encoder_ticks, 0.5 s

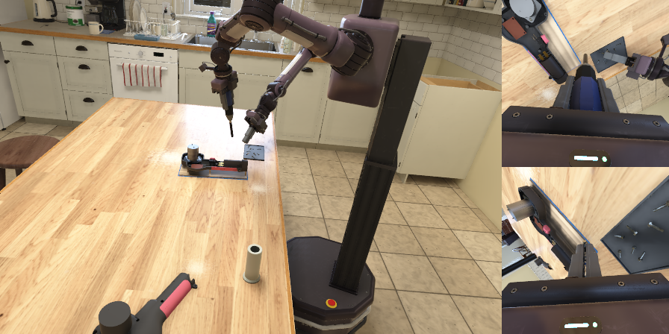R joints 72 40 -121 94 -5 5 -13, 460 -17 75, 19 71 -68, -42 -56 -71, 2. L joints 116 32 -126 97 -54 30 -34, 501 114 273, -9 -26 -96, -16 -95 27, 32. Torso joints 805. Base. Camera -16 1325 725, 27 -83 -48, -93 -36 9
2866,2499,667,3118,1994,2105,1900,2,3365,2416,611,3147,1438,2392,1663,32,805,0,0,2048

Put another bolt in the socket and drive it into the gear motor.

2806,2476,628,3031,2239,2233,1331,1,3367,2417,612,3148,1437,2394,1664,0,805,0,0,2048
